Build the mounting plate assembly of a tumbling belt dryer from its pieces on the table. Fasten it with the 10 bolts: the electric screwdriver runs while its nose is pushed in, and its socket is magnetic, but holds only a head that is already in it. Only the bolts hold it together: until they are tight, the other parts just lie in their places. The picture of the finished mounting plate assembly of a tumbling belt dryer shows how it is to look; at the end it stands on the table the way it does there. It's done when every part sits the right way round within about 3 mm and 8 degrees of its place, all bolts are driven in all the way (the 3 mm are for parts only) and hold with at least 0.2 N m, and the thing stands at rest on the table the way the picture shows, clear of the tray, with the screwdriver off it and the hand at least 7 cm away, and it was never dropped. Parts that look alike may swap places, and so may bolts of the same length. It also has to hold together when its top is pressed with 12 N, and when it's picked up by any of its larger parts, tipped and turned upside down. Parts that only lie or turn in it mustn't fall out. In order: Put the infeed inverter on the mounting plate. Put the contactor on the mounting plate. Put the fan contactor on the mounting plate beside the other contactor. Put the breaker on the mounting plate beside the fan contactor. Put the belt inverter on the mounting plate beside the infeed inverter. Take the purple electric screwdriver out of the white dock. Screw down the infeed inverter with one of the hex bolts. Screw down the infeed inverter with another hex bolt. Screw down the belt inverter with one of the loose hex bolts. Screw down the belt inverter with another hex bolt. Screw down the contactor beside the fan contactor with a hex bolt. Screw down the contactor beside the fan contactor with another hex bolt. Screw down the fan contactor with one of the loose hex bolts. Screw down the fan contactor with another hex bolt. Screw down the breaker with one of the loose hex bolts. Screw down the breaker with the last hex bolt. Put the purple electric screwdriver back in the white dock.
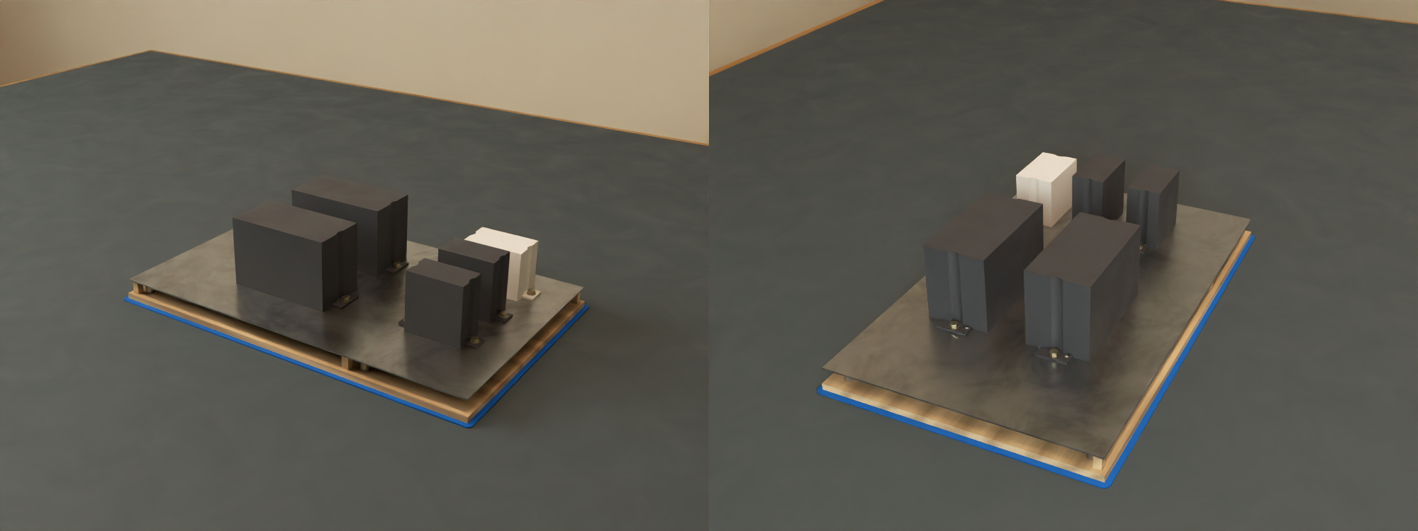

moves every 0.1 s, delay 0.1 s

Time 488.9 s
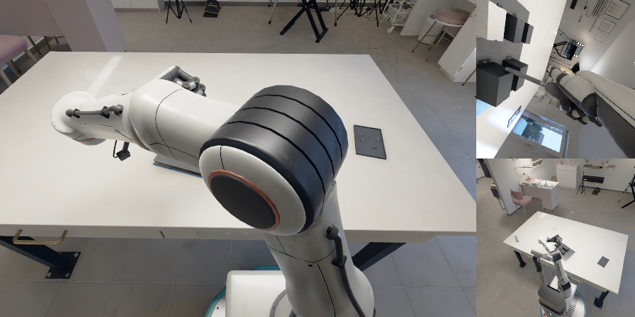C550 R489594372596527502498500600000t593635613i530546598m508546582r484547579l459559564e511538283 E500550

R546486505500506501500
R552497505500506501500
R554504505500506500500
R555505505501505500500
R554505505501505501500
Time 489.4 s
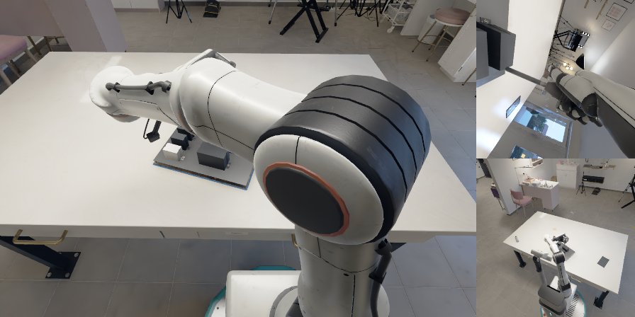C550 R513588374596527492508500600000t593635613i530546598m508546582r484547579l459559564e523534280 E500550

R555505504501505501500
R554505504500505501500
R554504505500505501500
R554503506501505501500
R553504505501505501500
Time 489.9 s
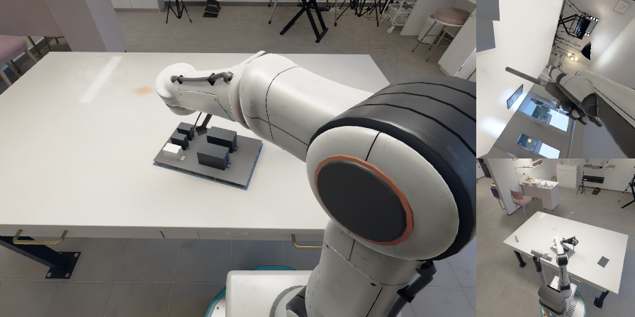C550 R545591377594527480521500598000t593635613i530546598m508546582r484547578l459559564e533532276 E500550

R554505505501505501500
R554504506501505501500
R553504505501504501500
R553504505501504501500
R553504505501504501500
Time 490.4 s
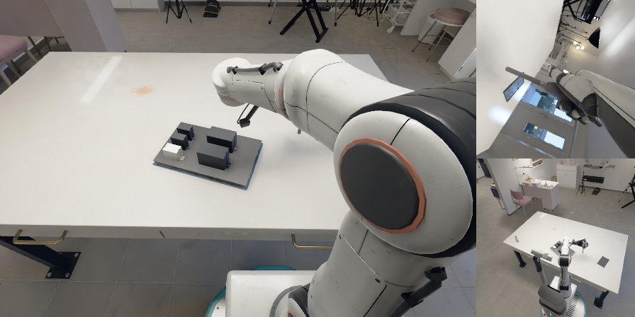C550 R574594379591528470531500595000t593635613i530546598m508546582r484547578l459559564e537531277 E500550

R554504506501505501500
R553504506501505501500
R552504506502504501500
R552504506502504501500
R554504506501504501500
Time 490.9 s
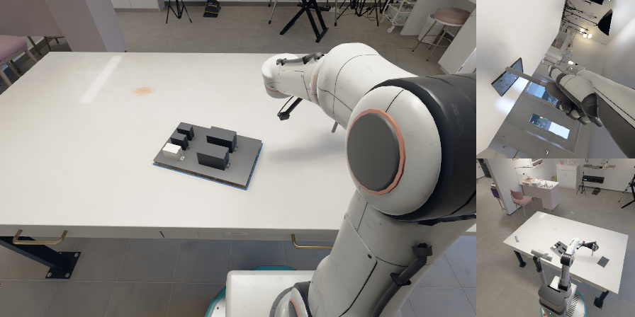C550 R599597382587528461541500591000t593635613i530546598m508546582r484547578l459559564e540532281 E500550

R553504506501504500500
R553504506501504500500
R550503506501504500500
R549503506502504500500
R541508505502503500500
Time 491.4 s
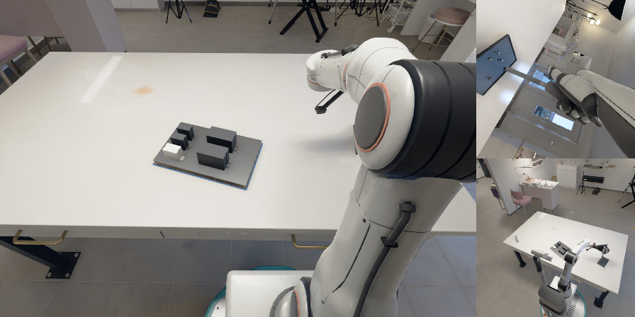C550 R628599384582529451551500586000t593635613i530546598m508546582r484547578l459559564e546536292 E500550

R531512504501501500500
R517514502501500500500
R506514500
R500512500
R499507500
